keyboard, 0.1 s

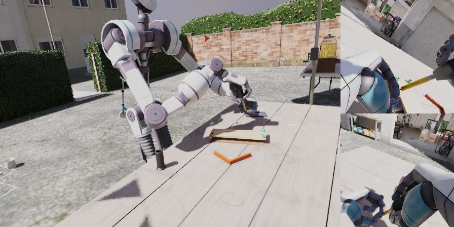R 391 355 1319, 22 94 27, 88 -7 -47, 25, tips 22 36 153, 33 79 153, 8 83 153. L 430 479 1342, -48 37 -80, -86 -2 51, 0, tips 24 -50 133, 28 -66 135, 9 -55 83. Base. Camera 1352, -3 31 95, 99 11 0

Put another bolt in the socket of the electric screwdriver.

R> x15 L> thumb 1 0 0
